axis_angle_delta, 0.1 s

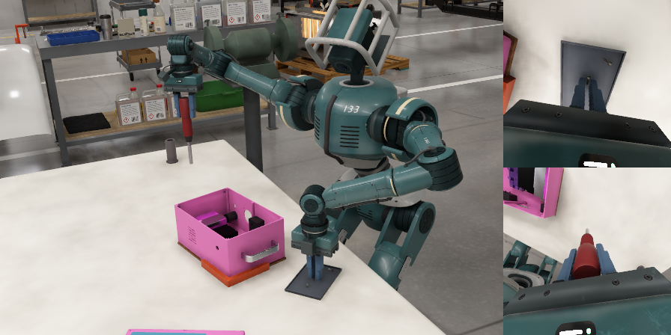R 419 -341 328, 1 2 -100, 50 -87 -1, 34. L 432 216 15, 0 1 -100, -30 95 1, 9. Base. Camera 1348 1114 833, -58 -72 -38, -76 64 -5

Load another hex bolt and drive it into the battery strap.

right position: 0.0 0.0 0.1; gripper: 0.0
left position: 0.0 0.0 -0.1; rotation: -0.51 0.86 0.01 0.1; gripper: 0.0
base: 0.0 0.0 0.0
